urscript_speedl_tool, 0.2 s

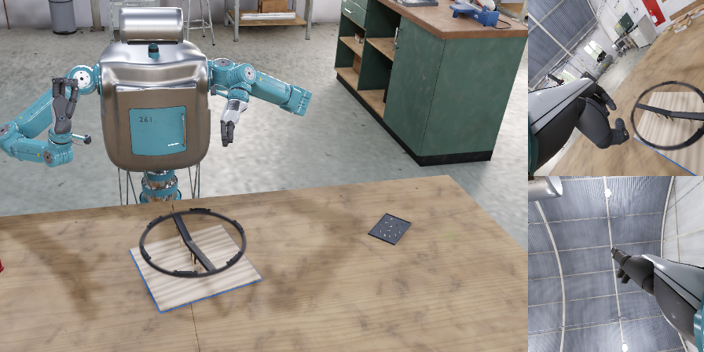R -484 621 1415, 72 -63 -29, -53 -77 35, 0, tips 64 95 80, 23 80 105, 4 84 111. L -70 762 1405, -3 97 -26, 11 26 96, 11, tips 17 -29 107, 17 -66 107, 7 -43 74. Base. Camera 1093, 3 52 85, 100 -5 0

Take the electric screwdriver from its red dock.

speedl(in_tool([-0.279, -0.089, -0.161, -0.22, -0.71, 1.19]), a=5) # right
rq_move(255) # right
set_thumb([0.000, 0.000, 0.000]) # right
set_index([0.000, 0.000, 0.000]) # right
set_middle([0.000, 0.000, 0.000]) # right
speedl(in_tool([0.000, 0.000, 0.000, 0.00, 0.00, 0.00]), a=5) # left
rq_move(226) # left
set_thumb([0.000, 0.000, 0.000]) # left
set_index([0.000, 0.000, 0.000]) # left
set_middle([0.000, 0.000, 0.000]) # left
set_base([0.000, 0.000, 0.00])
